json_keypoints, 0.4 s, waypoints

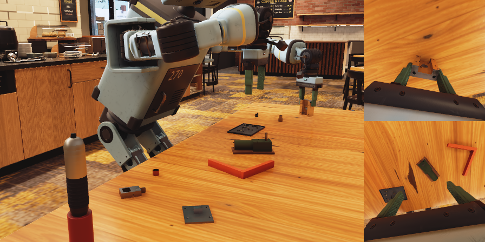R 464 -168 201, 0 0 -100, 0 -100 0, 110. L 530 426 58, 0 -1 -100, -85 53 -1, 58. Base. Camera 801 -1261 369, -47 85 -24, 88 48 -1
{"right": {"points": [463.9, -167.5, 320.7, 464.3, -103.1, 200.4, 464.1, -233.1, 201.0]}, "left": {"points": [529.9, 426.9, 178.0, 497.3, 446.9, 57.8, 563.2, 405.4, 58.2]}, "base": [0.0, 0.0, 0.000]}

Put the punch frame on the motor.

{"right": {"points": [468.2, -165.2, 321.5, 462.6, -109.4, 204.2, 469.1, -209.1, 199.1]}, "left": {"points": [529.7, 425.9, 189.4, 501.9, 443.3, 69.1, 559.2, 407.3, 69.7]}}
